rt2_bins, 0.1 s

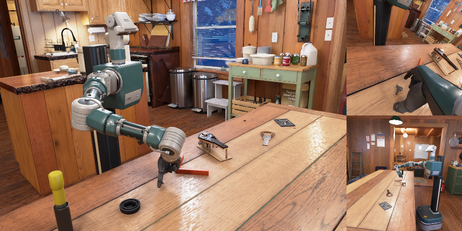R 473 -335 31, -23 -9 -97, -36 93 0, 47, tips 15 4 125, 15 89 126, 6 43 74, -9 40 66, -21 39 59. Base. Camera 966 -1110 558, -46 83 -30, 88 48 -4

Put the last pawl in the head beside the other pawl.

0 127 127 127 128 127 126 114 128 124 128 128 126 128 128 128 128 128 128 128 128 128 128 128 128 128
